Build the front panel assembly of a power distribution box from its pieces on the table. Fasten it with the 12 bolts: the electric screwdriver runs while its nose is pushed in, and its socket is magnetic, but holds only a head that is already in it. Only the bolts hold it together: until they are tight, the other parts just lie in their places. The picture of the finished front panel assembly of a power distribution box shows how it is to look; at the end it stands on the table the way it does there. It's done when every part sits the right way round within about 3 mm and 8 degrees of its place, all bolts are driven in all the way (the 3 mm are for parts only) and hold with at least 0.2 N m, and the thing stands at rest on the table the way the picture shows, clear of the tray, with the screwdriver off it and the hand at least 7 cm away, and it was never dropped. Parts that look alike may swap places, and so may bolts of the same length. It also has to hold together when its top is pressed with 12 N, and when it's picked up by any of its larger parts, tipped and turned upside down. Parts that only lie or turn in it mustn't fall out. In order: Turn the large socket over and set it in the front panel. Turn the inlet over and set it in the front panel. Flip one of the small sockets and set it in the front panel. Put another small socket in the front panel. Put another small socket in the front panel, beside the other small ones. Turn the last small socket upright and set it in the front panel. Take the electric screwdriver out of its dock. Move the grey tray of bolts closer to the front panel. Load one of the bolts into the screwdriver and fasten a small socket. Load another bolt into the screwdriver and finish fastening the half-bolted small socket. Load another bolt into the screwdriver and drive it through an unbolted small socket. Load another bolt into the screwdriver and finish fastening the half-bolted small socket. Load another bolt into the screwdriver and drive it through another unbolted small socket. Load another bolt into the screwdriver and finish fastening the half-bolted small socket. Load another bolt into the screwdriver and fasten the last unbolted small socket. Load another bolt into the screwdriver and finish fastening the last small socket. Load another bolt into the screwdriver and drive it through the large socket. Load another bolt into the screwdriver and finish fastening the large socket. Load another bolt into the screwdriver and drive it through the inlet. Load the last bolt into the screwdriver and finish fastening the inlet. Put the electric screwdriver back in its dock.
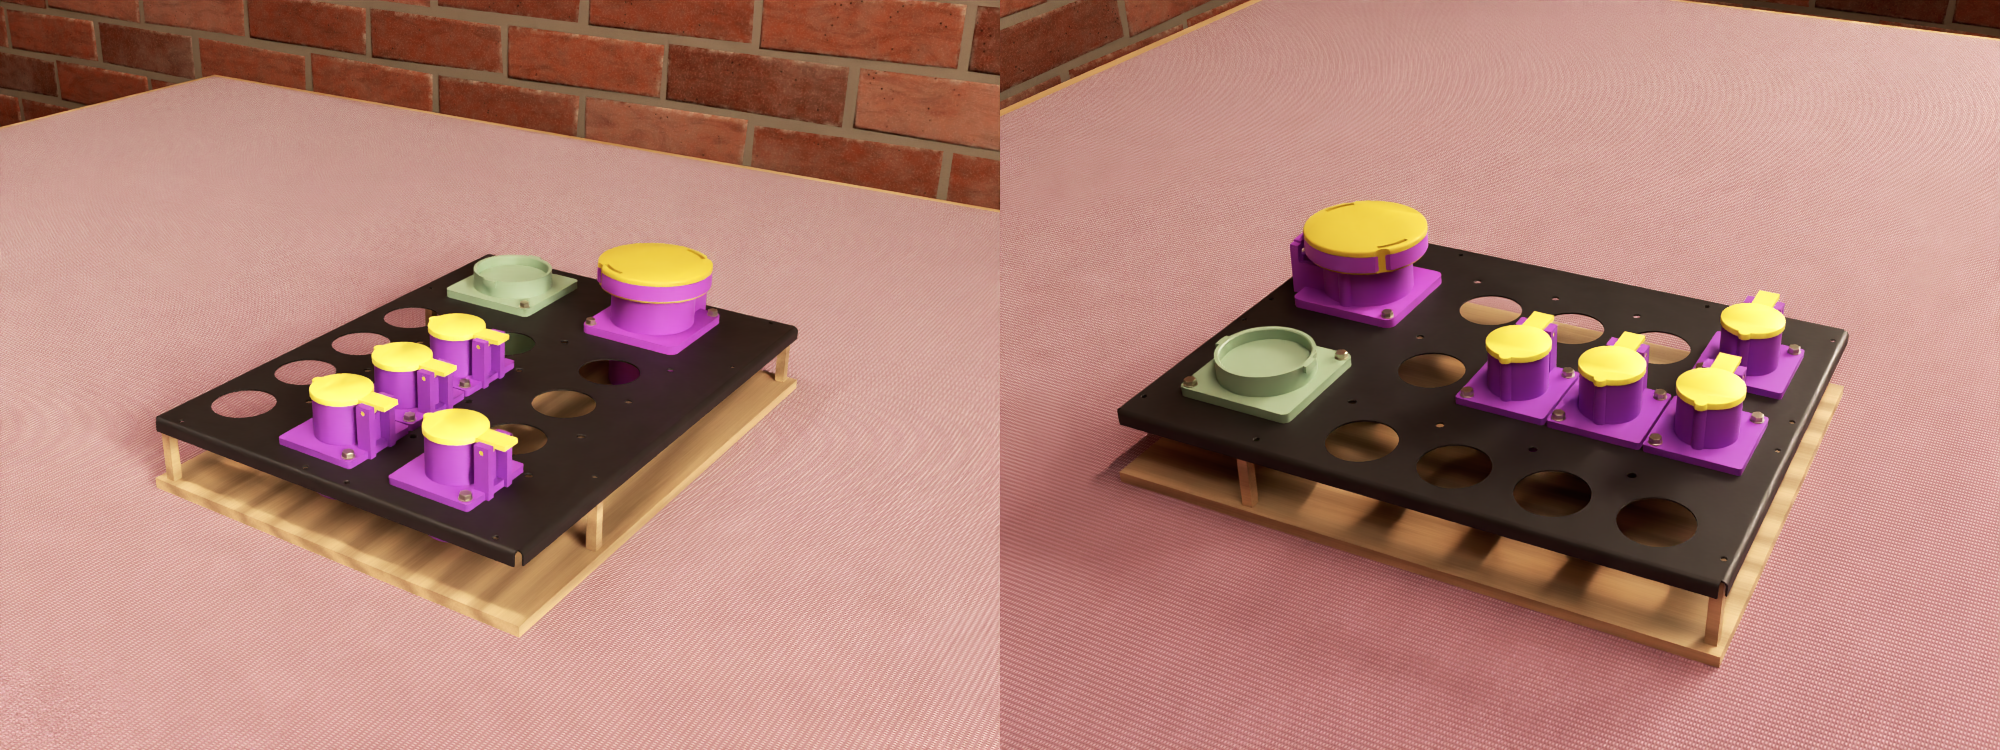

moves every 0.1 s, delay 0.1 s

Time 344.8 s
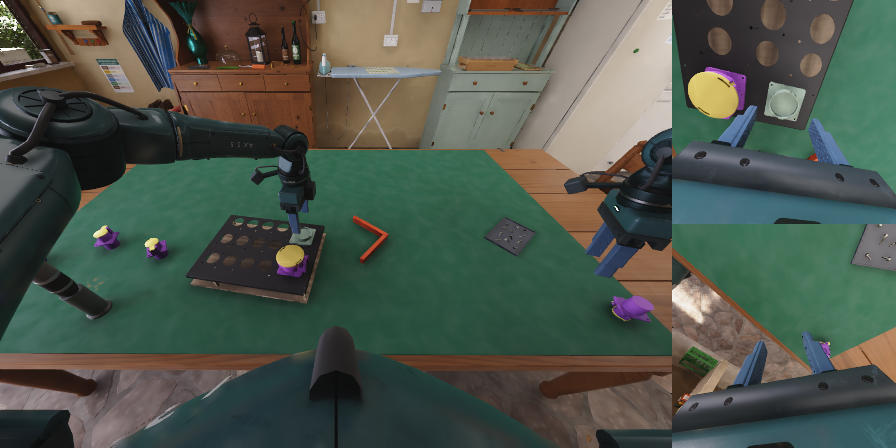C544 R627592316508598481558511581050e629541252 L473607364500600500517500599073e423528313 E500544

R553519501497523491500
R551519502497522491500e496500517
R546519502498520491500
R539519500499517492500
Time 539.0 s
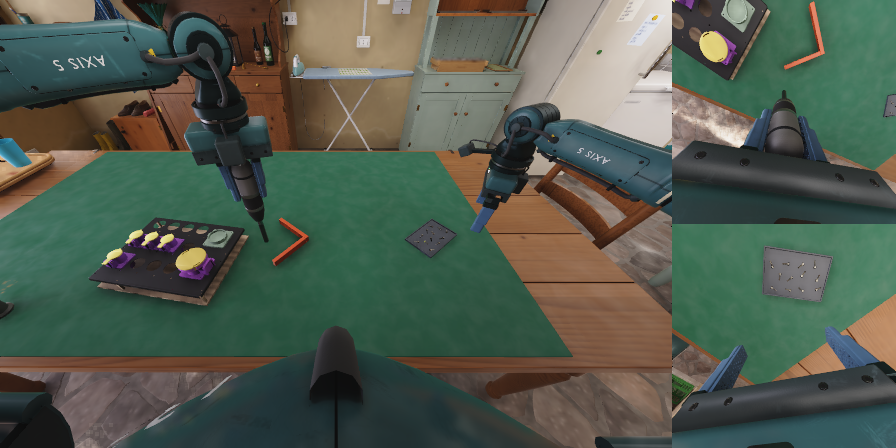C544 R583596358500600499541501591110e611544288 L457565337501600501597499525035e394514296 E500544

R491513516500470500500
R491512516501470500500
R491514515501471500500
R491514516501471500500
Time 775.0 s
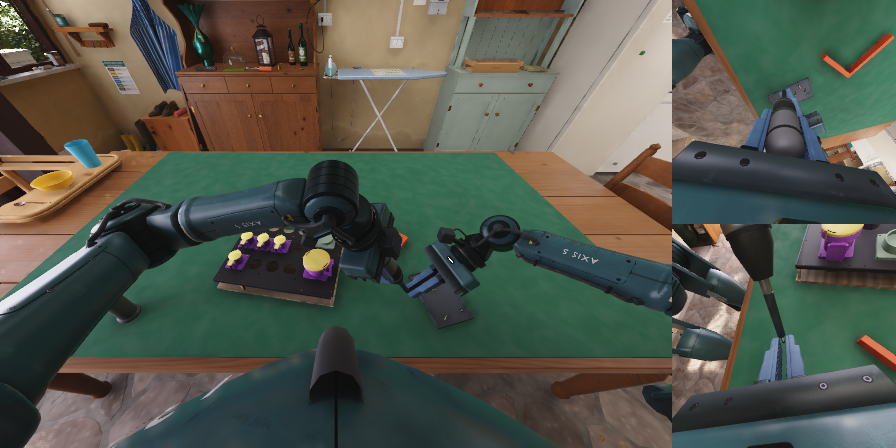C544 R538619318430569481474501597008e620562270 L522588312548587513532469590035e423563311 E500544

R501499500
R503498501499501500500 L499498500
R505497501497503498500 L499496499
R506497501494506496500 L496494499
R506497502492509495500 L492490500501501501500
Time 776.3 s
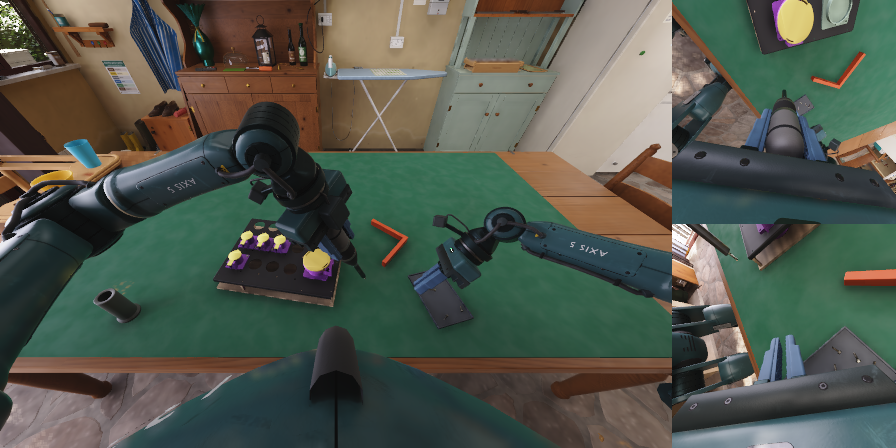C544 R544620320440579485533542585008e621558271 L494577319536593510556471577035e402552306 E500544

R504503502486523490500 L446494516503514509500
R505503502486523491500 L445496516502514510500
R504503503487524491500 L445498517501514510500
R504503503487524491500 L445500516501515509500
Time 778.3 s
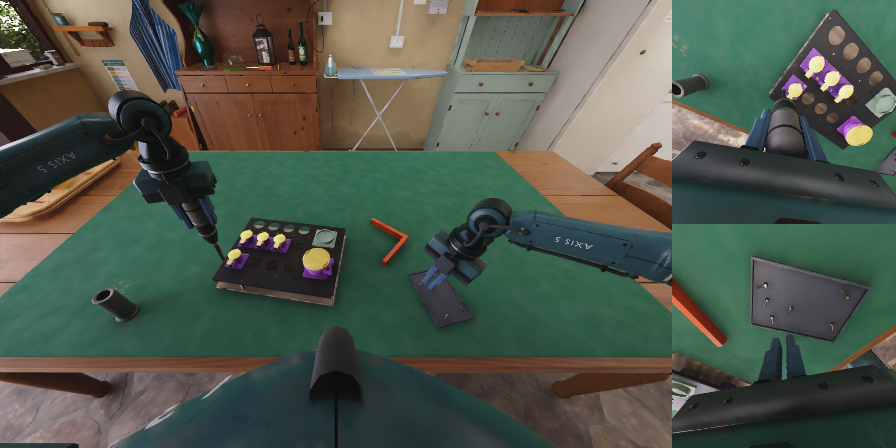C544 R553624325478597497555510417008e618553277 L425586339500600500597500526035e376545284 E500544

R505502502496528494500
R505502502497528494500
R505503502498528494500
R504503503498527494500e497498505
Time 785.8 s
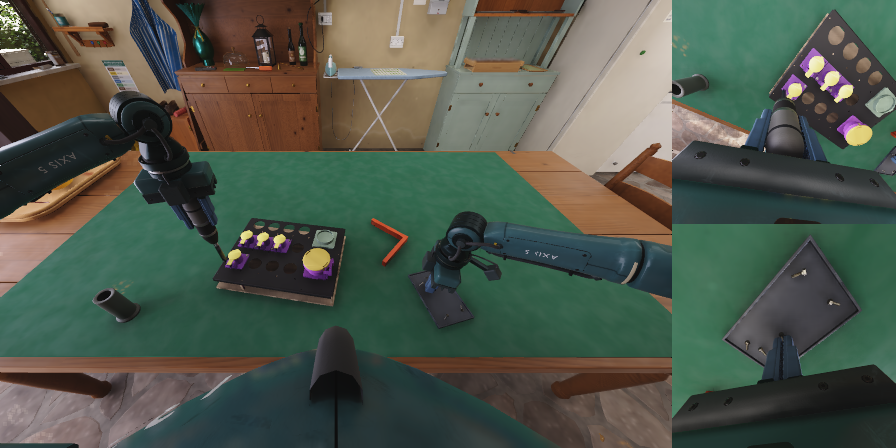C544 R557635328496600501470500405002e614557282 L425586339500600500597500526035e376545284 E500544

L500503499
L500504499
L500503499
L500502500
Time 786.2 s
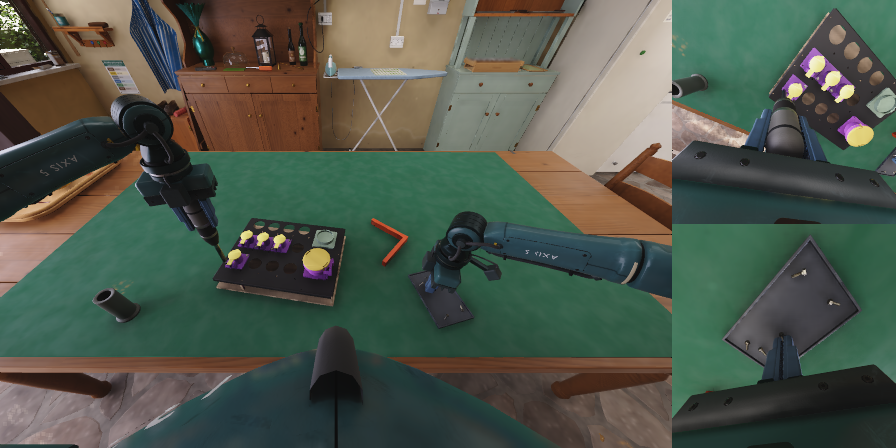C544 R557635328496600501470500405002e614557282 L425587339500600500597500526035e376546284 E500544

L500502500
hold
L500501500
L500501500
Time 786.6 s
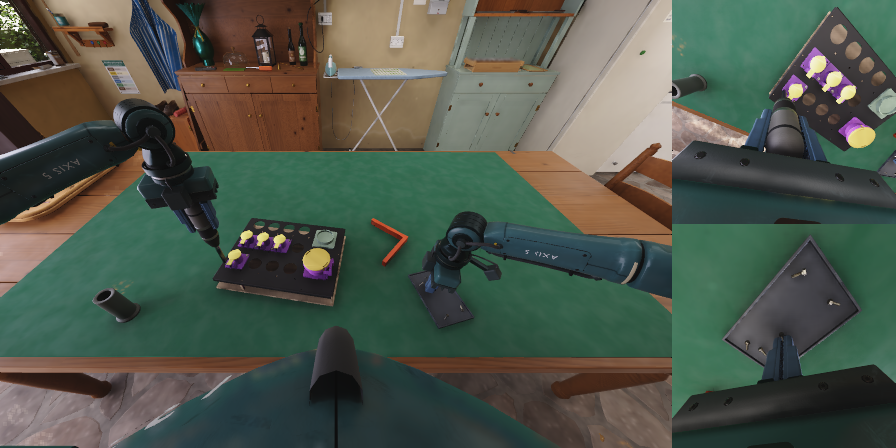C544 R557635328496600501470500405002e614557282 L425588339500600500597500526035e376546284 E500544

L500501500
L500501500
L500501500
L501502500
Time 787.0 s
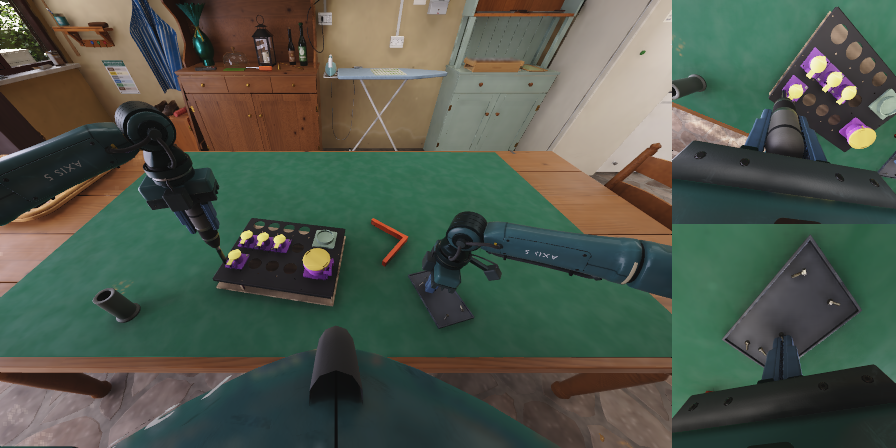C544 R557635328496600501470500405002e614557282 L425589339500600500597500526035e376547284 E500544

hold
L501501500
L500501501
L500501500
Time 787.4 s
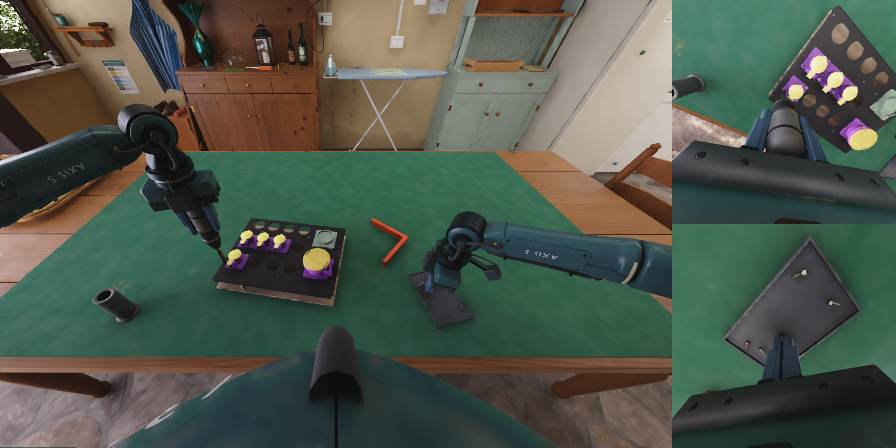C544 R557635328496600501470500405002e614557282 L425590339500600500597500526035e376547284 E500544

L500501500
L500499500
hold
hold
hold
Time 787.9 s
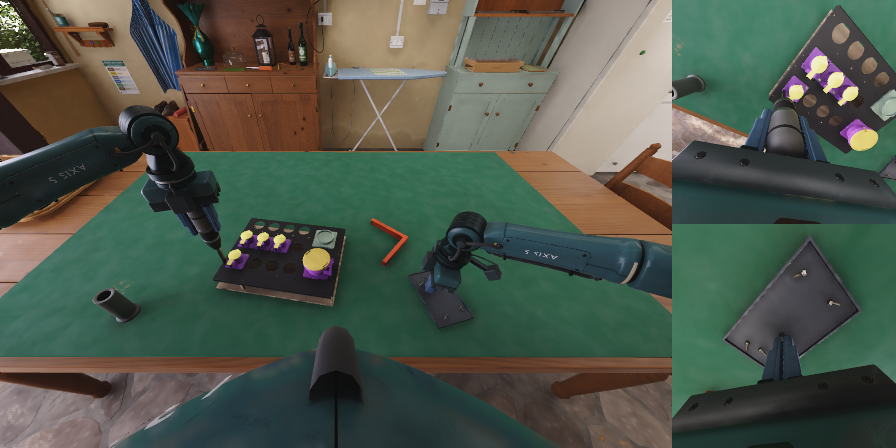C544 R557635328496600501470500405002e614557282 L425591339500600500597500526035e376547284 E500544

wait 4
L501500500
L501502500
L501504500
L500506500
L500506500
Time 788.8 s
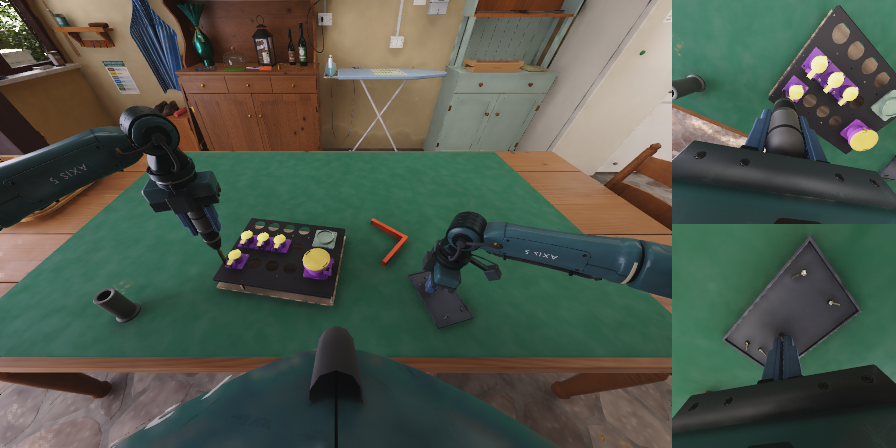C544 R557635328496600501470500405002e614557282 L425591340499600500597500526035e376547284 E500544

hold
L499505500
hold
hold
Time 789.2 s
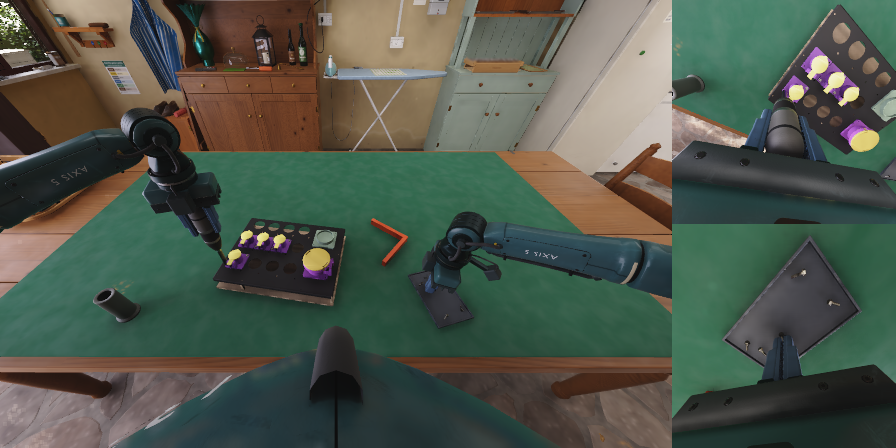C544 R557635328496600501470500405002e614557282 L425592340500600500597500526035e376547284 E500544

hold
hold
L500505500
hold
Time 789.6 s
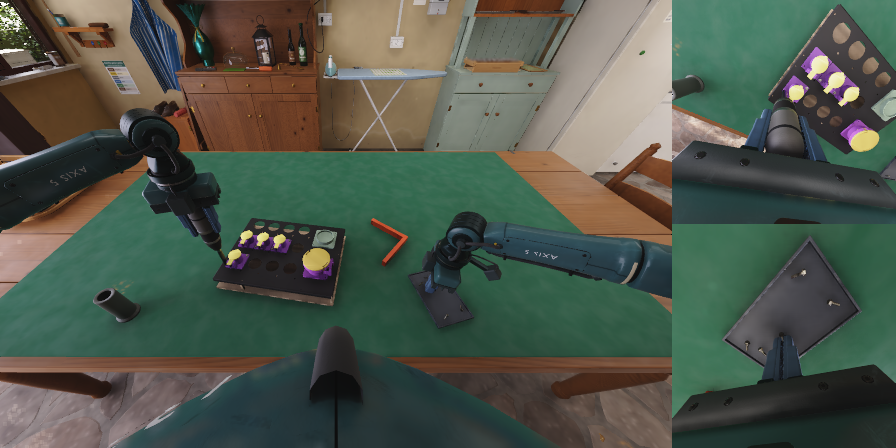C544 R557635328496600501470500405002e614557282 L425592340500600500597500526035e376547284 E500544

L500505500
hold
hold
hold
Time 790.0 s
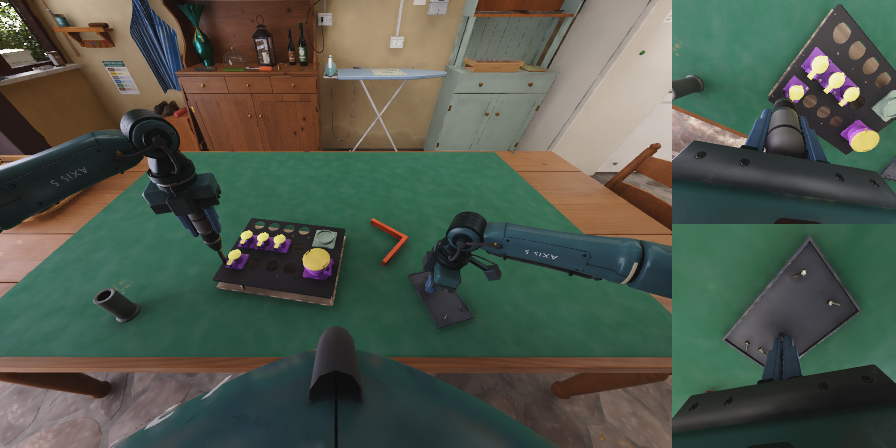C544 R557635328496600501470500405002e614557282 L425592340500600500597500526035e376547284 E500544

L500505500
hold
hold
hold
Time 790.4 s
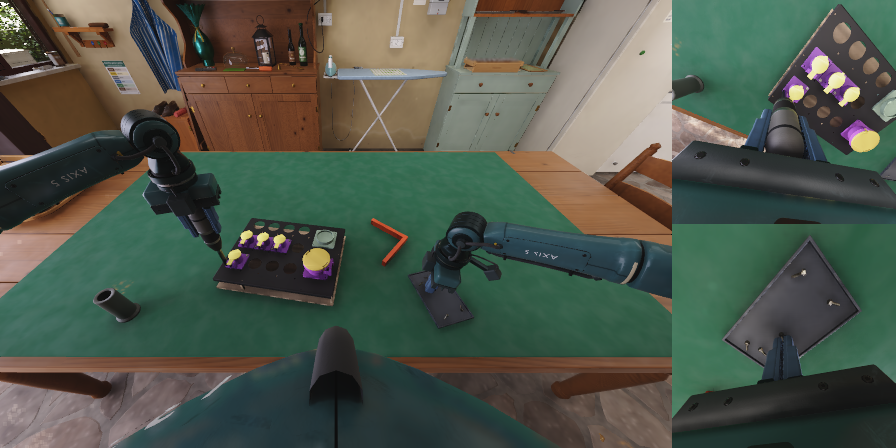C544 R557635328496600501470500405002e614557282 L425592340500600500597500526035e376548284 E500544

hold
L500505500
hold
hold
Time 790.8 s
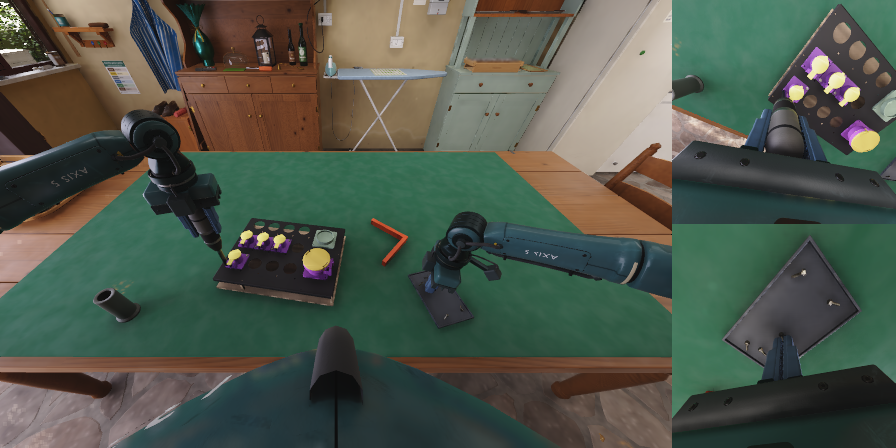C544 R557635328496600501470500405002e614557282 L425592340500600500597500526035e376548284 E500544

hold
hold
L500505500
hold
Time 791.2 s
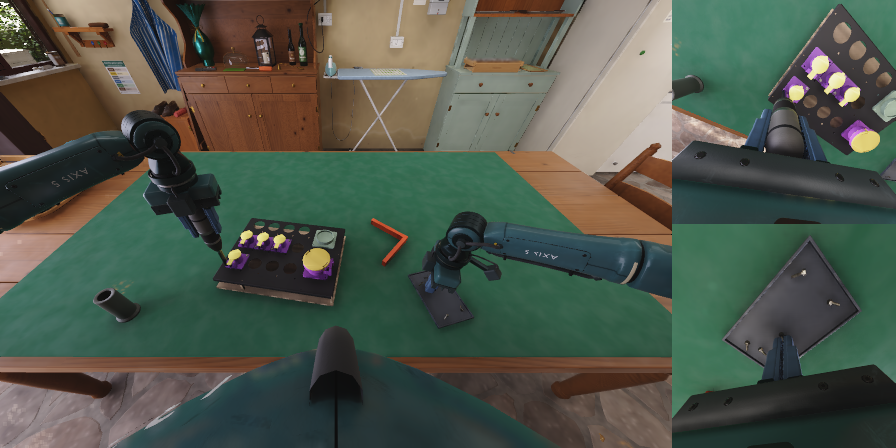C544 R557635328496600501470500405002e614557282 L425592340500600500597500526035e376548284 E500544

L500505501
hold
L500505500
hold
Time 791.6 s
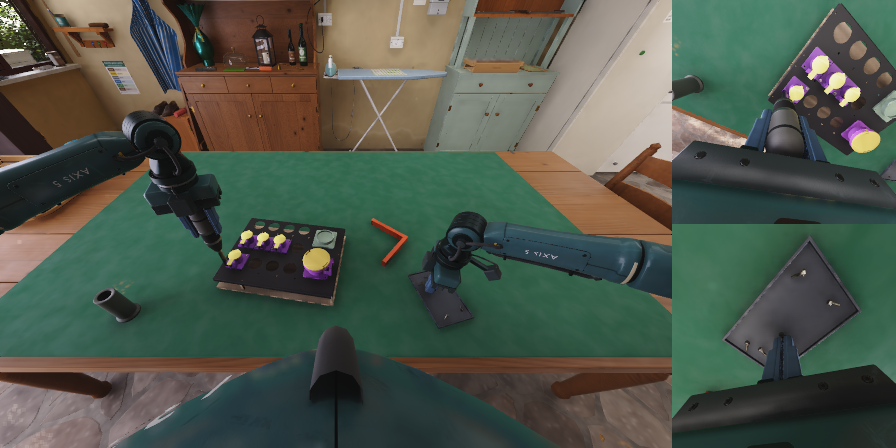C544 R557635328496600501470500405002e614557282 L425593340500600500597500526035e376548284 E500544

hold
hold
hold
hold
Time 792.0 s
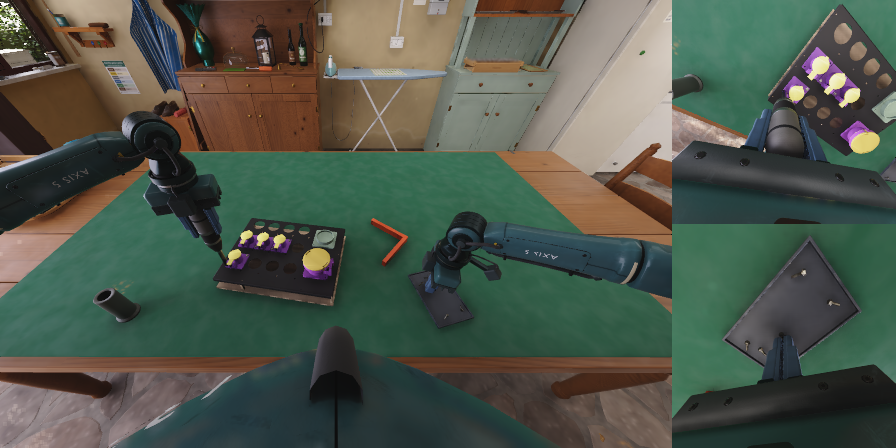C544 R557635328496600501470500405002e614557282 L425593340500600500597500526035e376548284 E500544

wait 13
R500499500 L500503500
R500497500 L500502500
R500494500500498500500 L499500500
R499492499500495501500 L500496500
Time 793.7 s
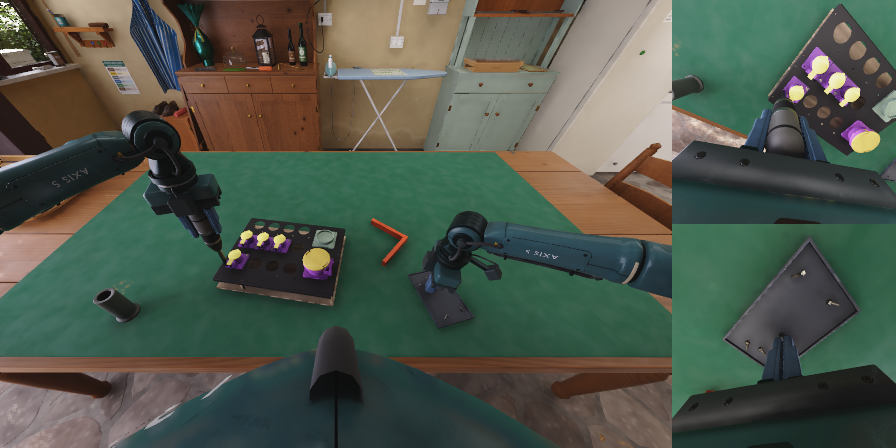C544 R557634328496600501470500405002e614557282 L425592340500600500597500526035e376548284 E500544

R498491499500490502500 L500490500
R497491498500485503500 L500482500
R496493498501480504500 L504475499
R495495498501476505500 L509473498501501499500
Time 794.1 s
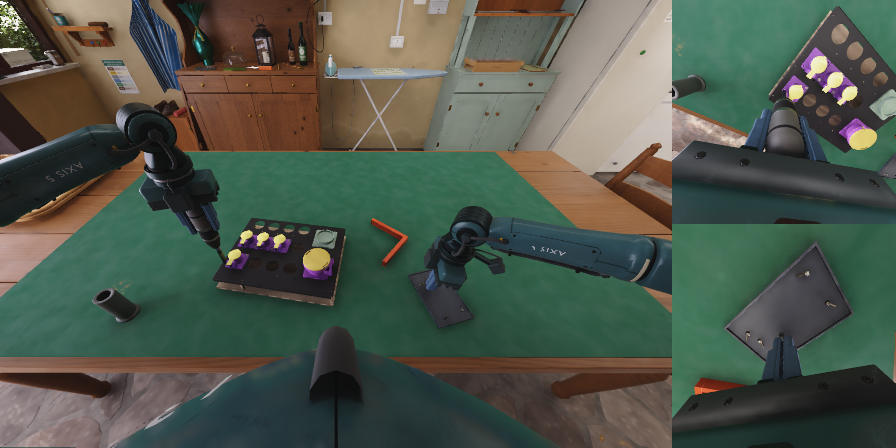C544 R556630327493600500487499401002e616555280 L425587339500600500597500526035e376546284 E500544

R495497497501474505500 L517473495501501497500
R495497497502473506500 L526474492501502496500
R495497497503472506500 L537478490501503496500
R495497497504472506500 L544483488501503495500
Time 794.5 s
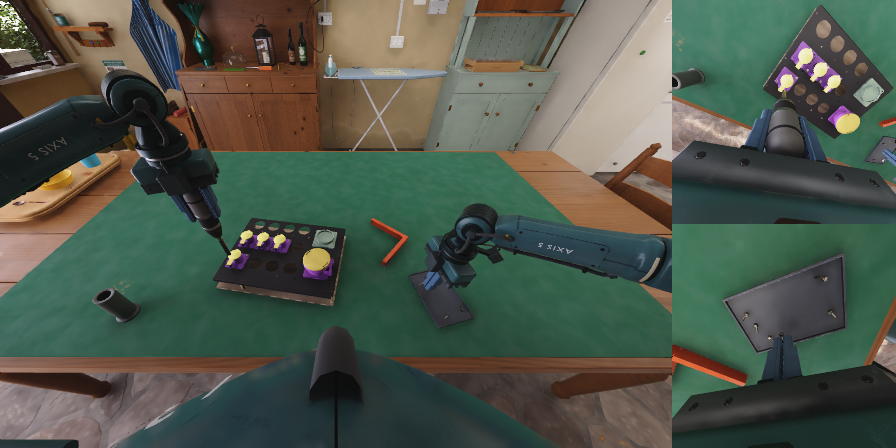C544 R554629326485599498525502403002e617555279 L433577337504600502597495523035e379543288 E500544

R495498497504472507500 L548488486502503494500
R495498497504472507500 L550492484502503493500
R495497497505472507500e502497497 L552494484502503493500
R495497497506472507500 L553496484502503493500
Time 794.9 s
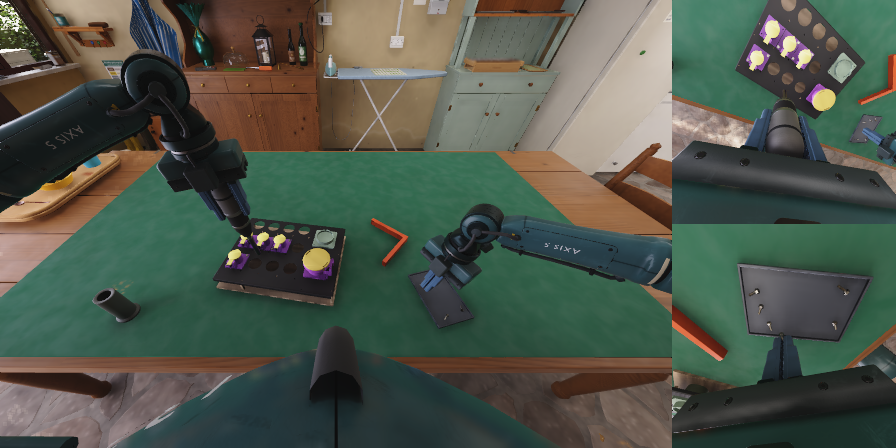C544 R552628325477597496561512422002e617555278 L454572331513599504597487519035e386543295 E500544

R495497497507472507500 L554496485502503493500
R495498497507472507500 L554497485502504493500
R495497497508473508500 L552498485503504494500
R495496497508473508500 L552500485503503494500e529499518
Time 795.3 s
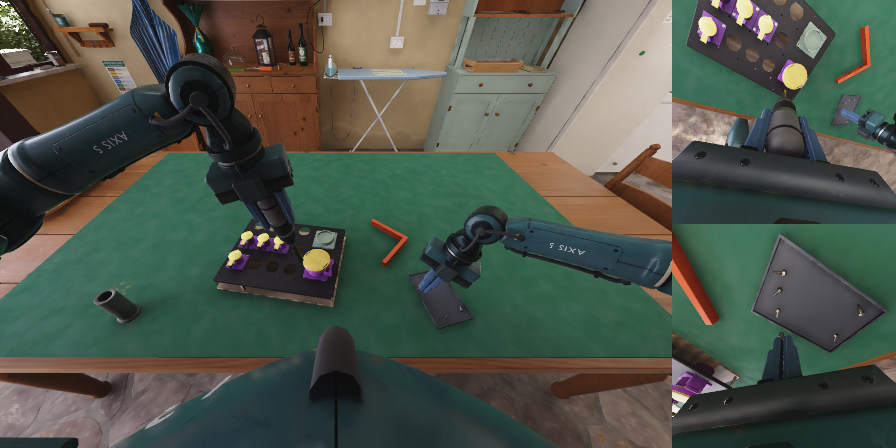C544 R550627324468595494585525454002e618556276 L476572324522597506596477513035e398544304 E500544

R495496496508474508500 L551501485502503493500
R494497497509474508500 L552502484502503493500
R495498497510474508500 L551505484503503494500
R495497497510473509500 L550505486503503494500
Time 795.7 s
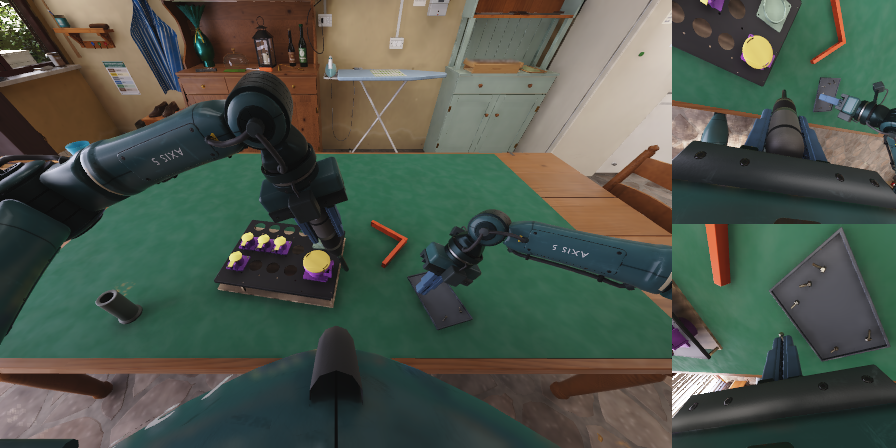C544 R548627323460591492592539493002e619557275 L498574318531595508594468508035e412546311 E500544

R495497496511474509500 L543508489502503494500
R495497497512475509500 L537510492502502495500
R495497497512475509500 L528511494502502497500
R495497497512475509500 L520511497501501498500
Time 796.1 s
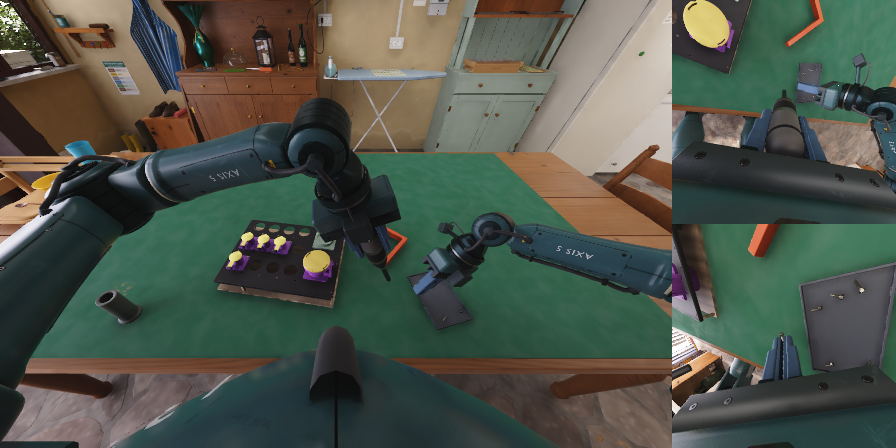C544 R546626322452587490581548533002e619558273 L516578313538592510592461504035e424549314 E500544

R495497497513475509500 L512510499
R495497497514476509500 L506507501
R495496497514476509500 L502503501
R495496497514476510500 L500501501
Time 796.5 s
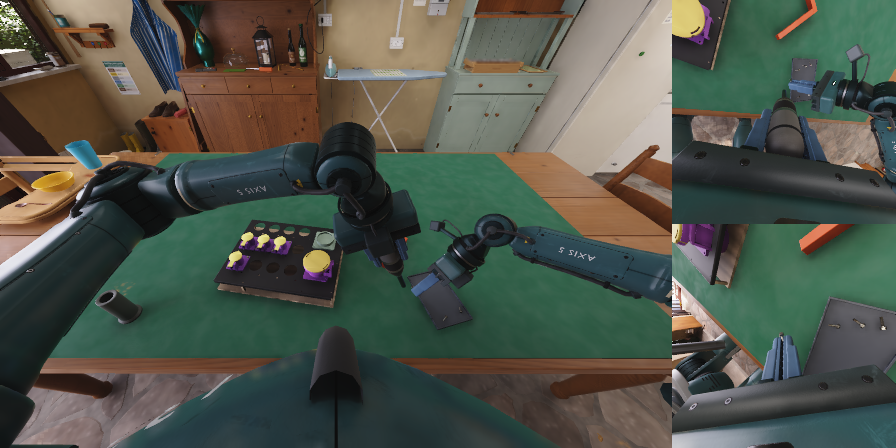C544 R543625321445583487556548567002e620559272 L521582313539591510592460503035e426550314 E500544

R494496498515477510500
R495497497515477510500
R495497496516478510500
R495496496516478510500
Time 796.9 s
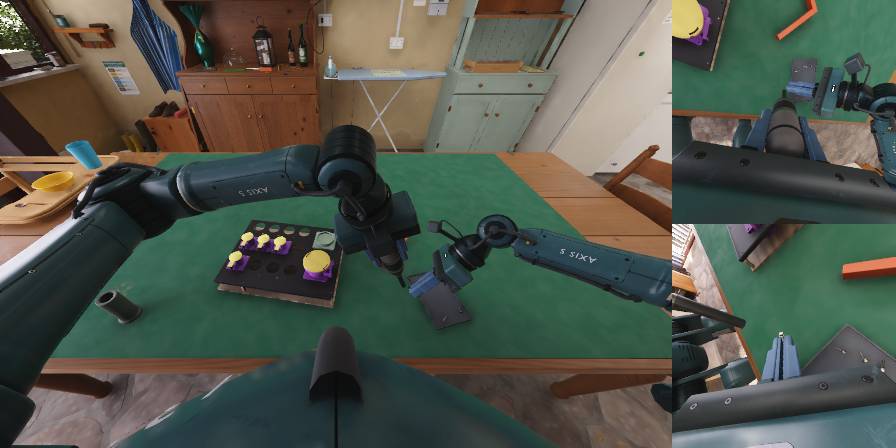C544 R541623320438577485523537590002e620561270 L521582313539591510592460503035e426551314 E500544

R495496497517479510500
R495497497516479510500
R496497497514482509500
R497497498512486508500
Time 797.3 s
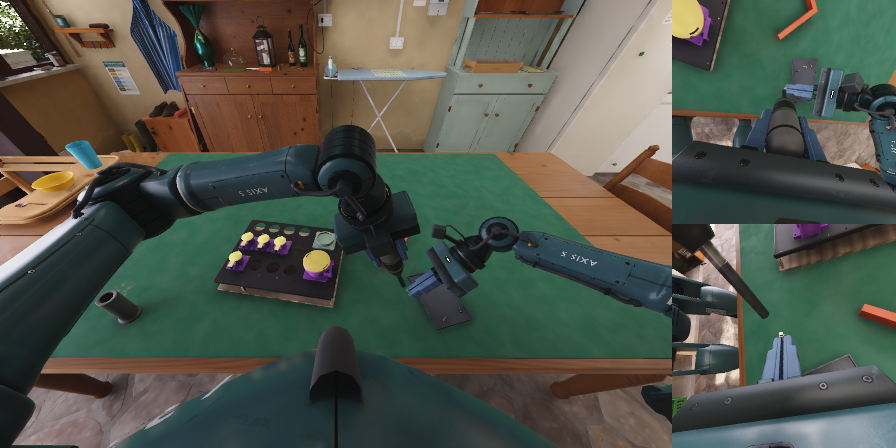C544 R539621318432571482490515598002e620563269 L521582313539591510592460503035e426551314 E500544

R498498499510489506500
R498499499506493504500
R498499499503496502500
hold
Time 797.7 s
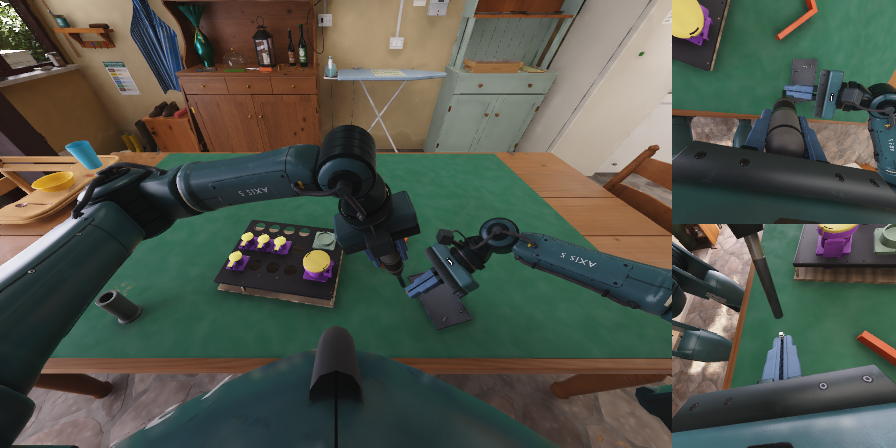C544 R538621318429568481476502597002e620564269 L521582313539591510592460503035e426551314 E500544

R500500500
hold
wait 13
L502502499
L504506498501500499500
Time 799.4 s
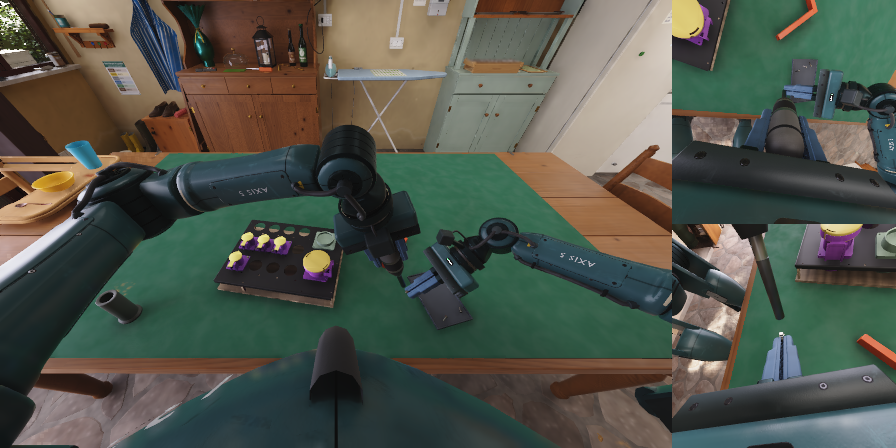C544 R538621318429568481475501597002e619564269 L521582313539591510592460503035e427551314 E500544

L506509497
L506509497
L505507499
R500499500 L503505500
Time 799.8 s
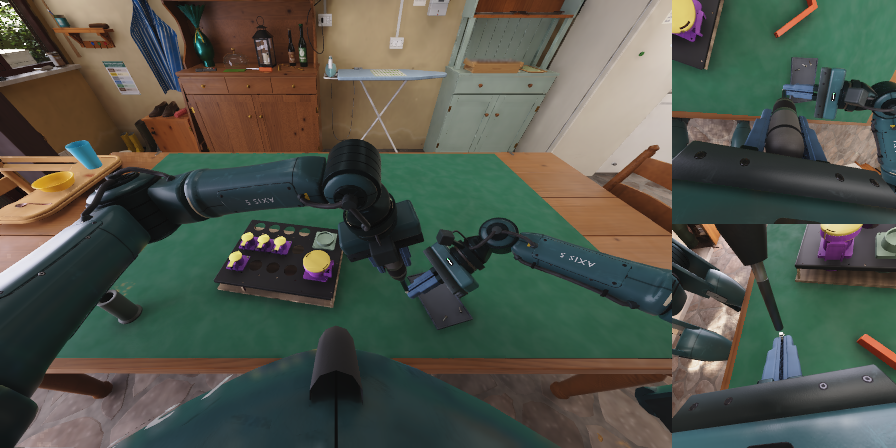C544 R538621318429568481475501597002e620564269 L523586312540591511591460503035e428553314 E500544

L502503500
L501501500
L500501500
L499501500
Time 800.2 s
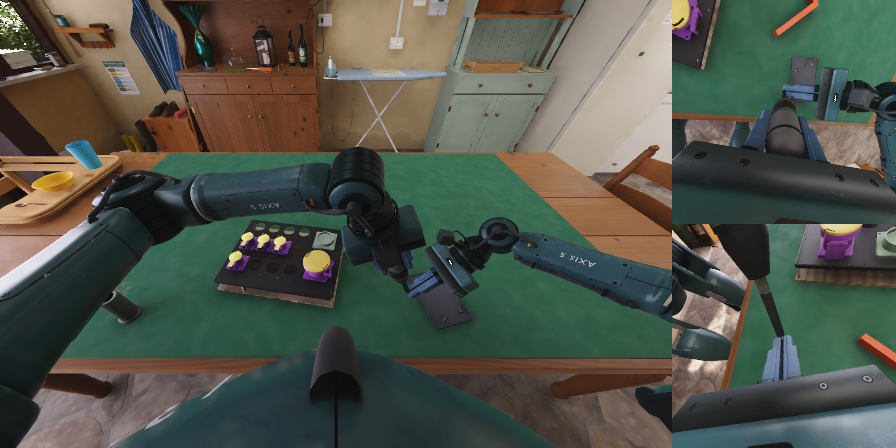C544 R538621318430569481475501597002e620564269 L524588312540591511591460503035e429553314 E500544

L499502499
hold
L499502499
hold
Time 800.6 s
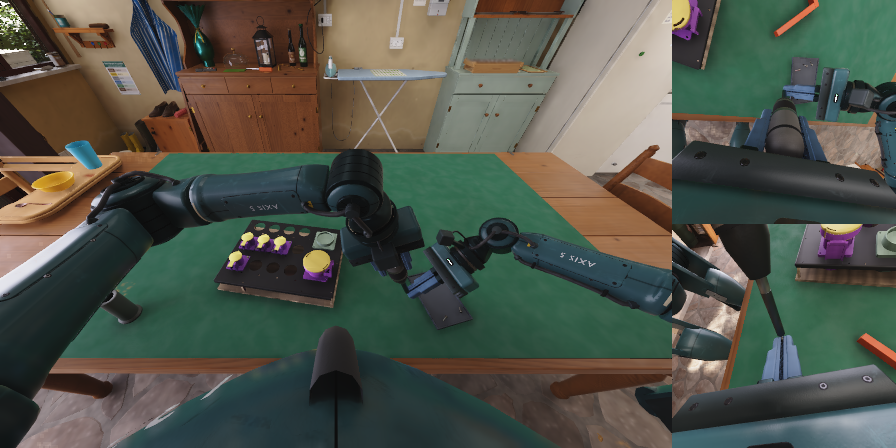C544 R538621318430569481475501597002e620564269 L523588312540591512591459503035e428554314 E500544

R500499500
L501501500
L500501500498496499500
L498502499496489496500
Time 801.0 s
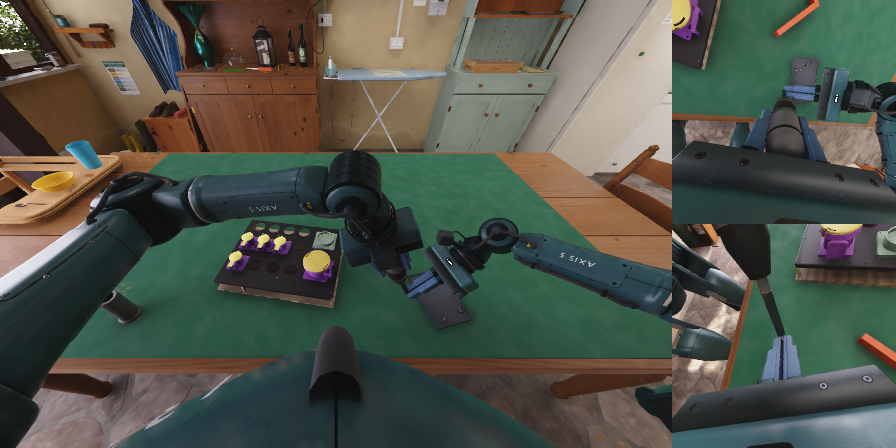C544 R538621318430569481475501597002e620564269 L523588312540591511591459503035e428554314 E500544

L496502499494485493500
L496502499493483493500
L496502500492483494500
L497502499492484494500
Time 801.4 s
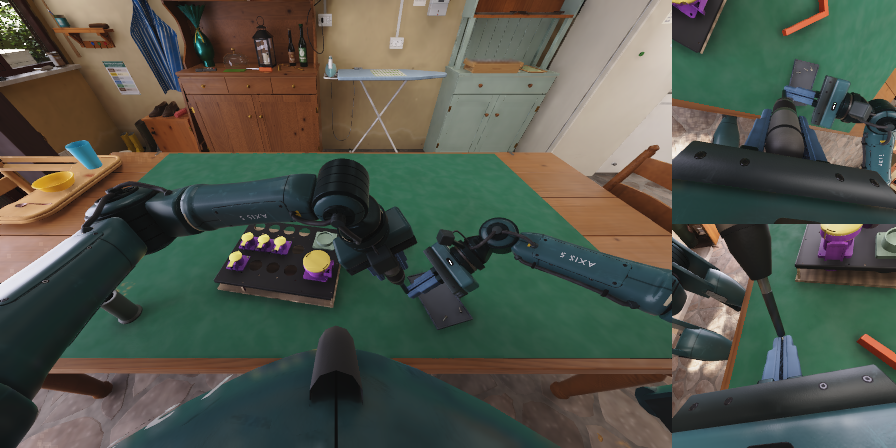C544 R538621318430568481475501597001e620564269 L522589312546588513584452527035e423559312 E500544

L497501499492484495500
L499500499491484496500
L500500500491483497500
L501499500491483498500
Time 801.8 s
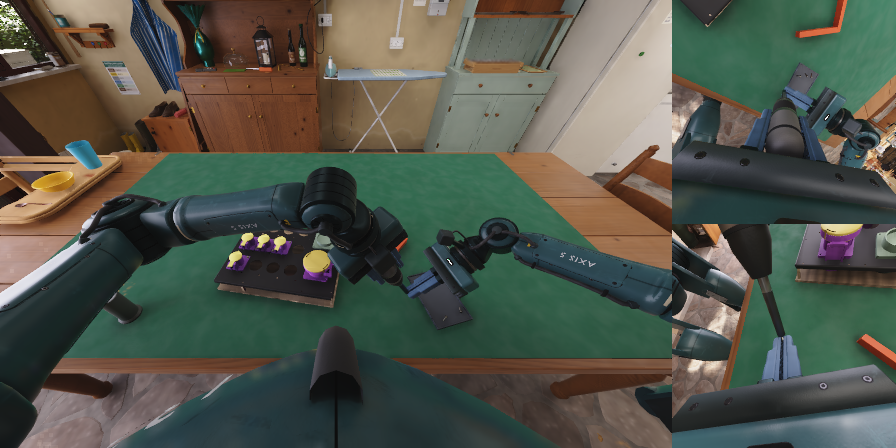C544 R538621318430568481475501597002e620564269 L521590312549586513571452551035e422562311 E500544

L501499500491484498500
L500499501491484498500
L500500501490484497500
L500500501491484498500
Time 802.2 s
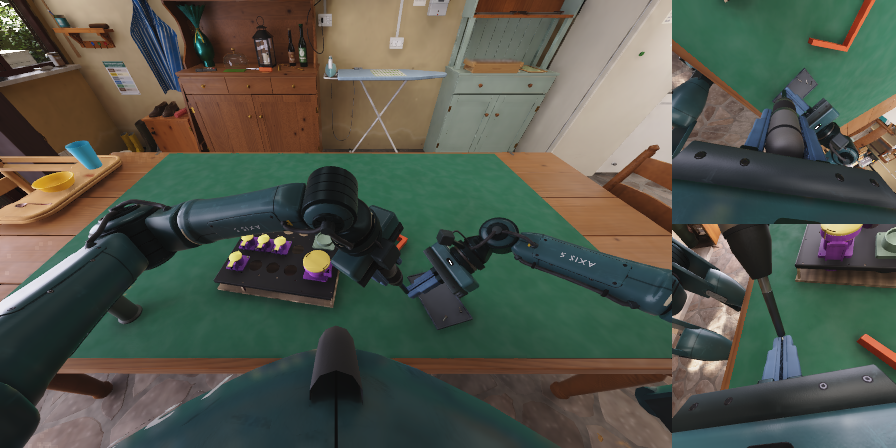C544 R538621318429568481475501597001e620564269 L521589312549586514554458573035e423565310 E500544

L500499500491484498500
L500499500491483498500
L500500500493487498500
hold
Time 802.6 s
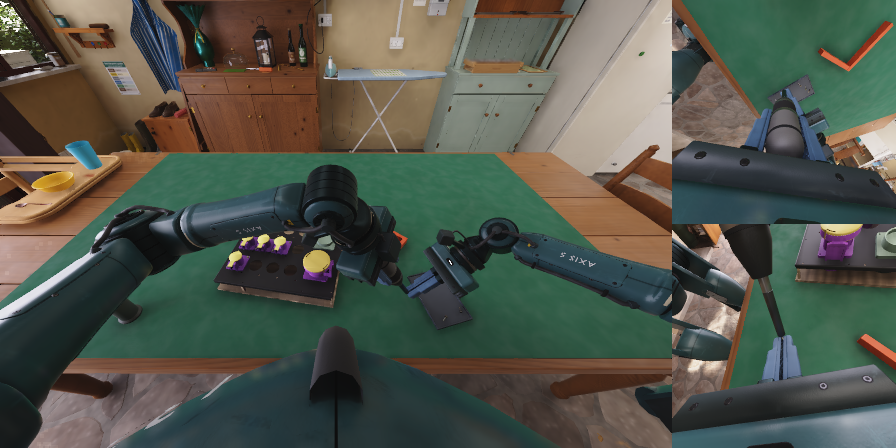C544 R538621318430568481475501597001e620564269 L522589312548586513534468588035e424567310 E500544

hold
hold
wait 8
L500499500
hold
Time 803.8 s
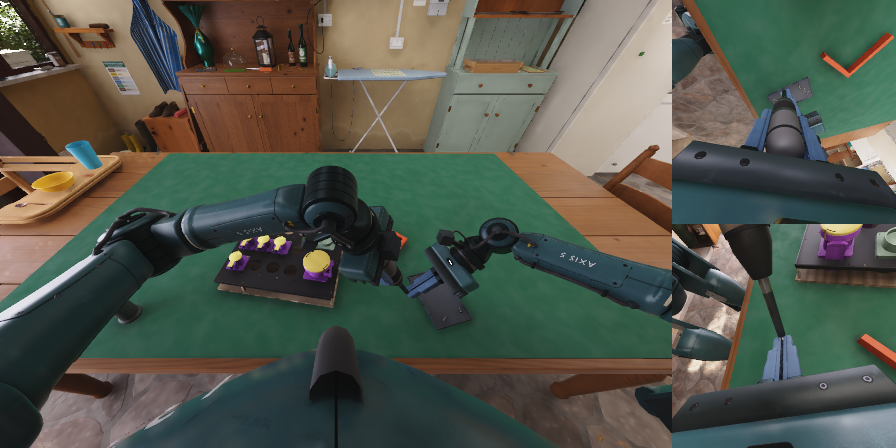C544 R538621318429568481475501597001e620564269 L522590312549586513531469590035e424567309 E500544

hold
hold
hold
hold
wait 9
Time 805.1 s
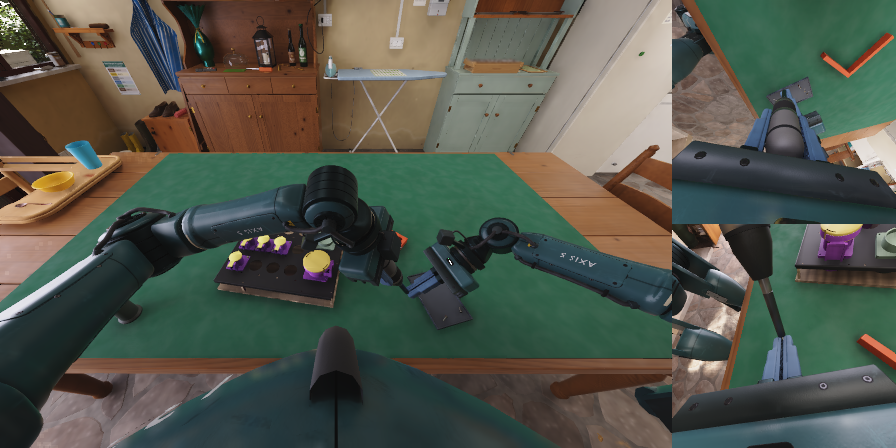C544 R538621318429568481475501597001e620564269 L522590312549586513531469590035e424567310 E500544

hold
hold
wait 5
R500500500500500500515
R500500500500500500508
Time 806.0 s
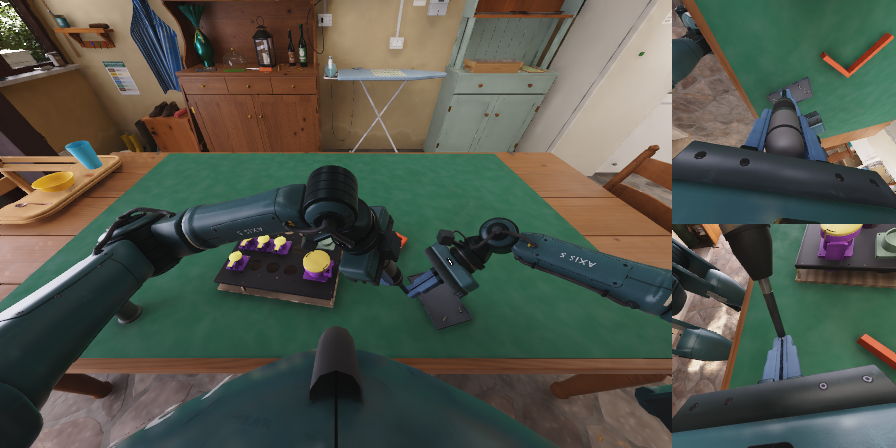C544 R538621318429568481475501597001e620564269 L522590312549586513531469590035e424567310 E500544

hold
hold
hold
hold
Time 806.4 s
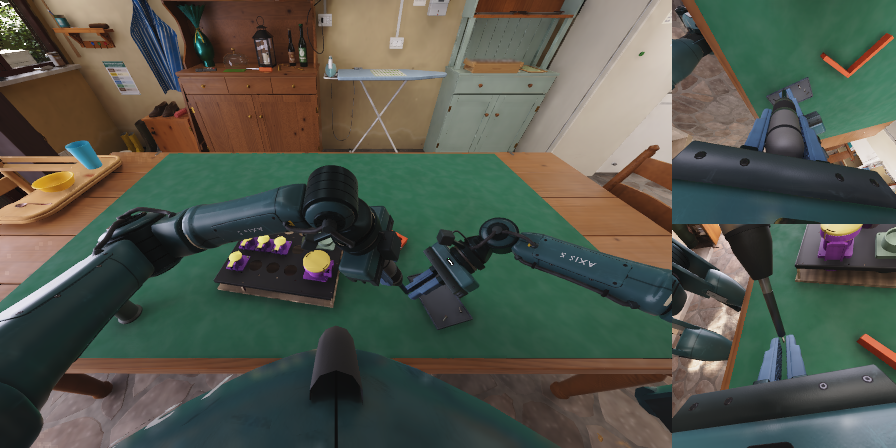C544 R538621318429568481475501597008e620564269 L522590312548587513531469590035e424567310 E500544

R502499500 L500499499
R503498501499502499500 L499498499
R505497502497504498503 L498497499
R505497503494507496503 L495493500
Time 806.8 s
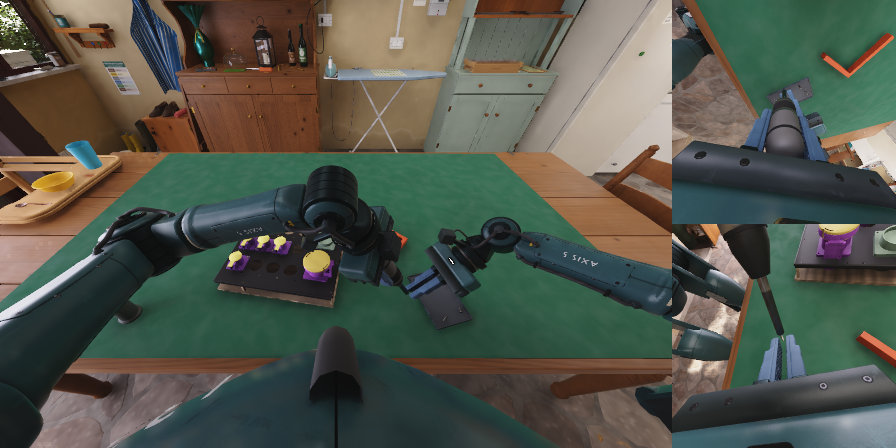C544 R539620318430569482477502597010e620564269 L521589312548587513532469590035e424567310 E500544

R506497504491511494496 L492489502501501501500
R506499504488514492500 L485485506501503503500
R505501505485517491500 L478483511502506504500
R504503506484520490500 L470483517503508506500
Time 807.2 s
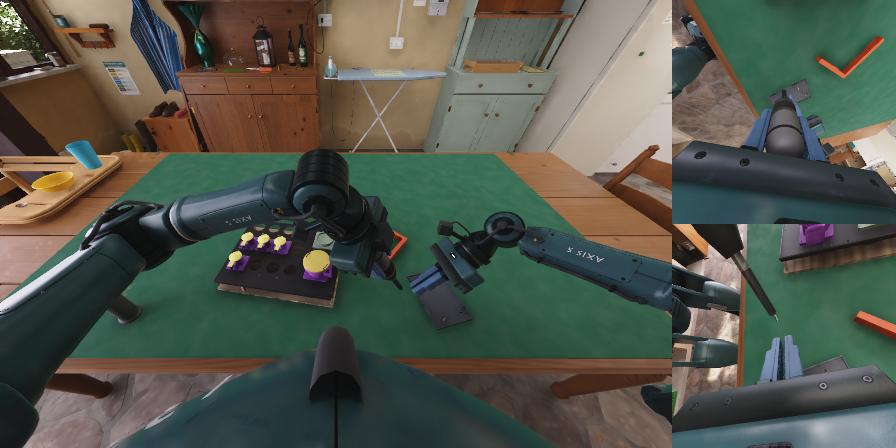C544 R541620320434573483498521598005e620562269 L515584314546588512537469588035e419562310 E500544

R504503506484521489500 L463484523503510508500
R504503505484522489500 L459486526503512509500
R504503505485522490500 L456489529504513509500
R504503504485522490500 L454492530504514509500
